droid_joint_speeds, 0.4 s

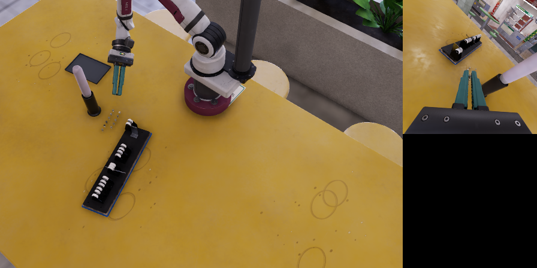R joints 84 51 117 35 82 -39, 223 -220 842, 76 49 -44, 65 -64 41, 6. Camera 673 495 1875, -41 -32 -85, -62 79 0

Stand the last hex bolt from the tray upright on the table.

[0.09, 0.40, -0.01, 0.39, 0.09, 0.41, 1.00]
